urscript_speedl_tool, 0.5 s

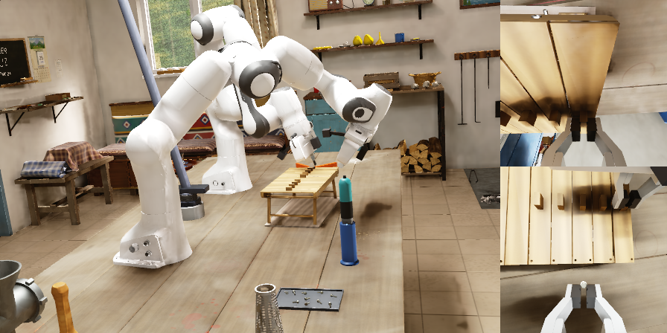R 268 429 1865, -46 85 25, 37 -7 93, 6. L 178 445 1969, 31 94 -10, 35 -1 94, 7. Camera 579, -2 22 98, 100 9 0

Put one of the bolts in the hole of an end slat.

speedl(in_tool([0.000, 0.000, 0.000, 0.00, 0.00, 0.00]), a=5) # right
rq_move(255) # right
speedl(in_tool([0.004, 0.000, 0.007, 0.00, 0.00, -0.01]), a=5) # left
rq_move(255) # left
